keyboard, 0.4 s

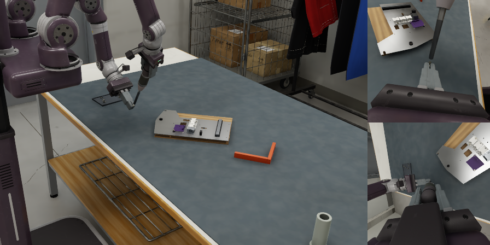R -121 594 1614, -13 85 51, 67 46 -59, 36. L -202 780 1690, 53 63 -56, -72 0 -69, 2. Base. Camera 845, 1 45 89, 100 -2 0

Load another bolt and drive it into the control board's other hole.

R> d4 r8 s1 x9 L> d1 f1 s1 k1 l1 x2
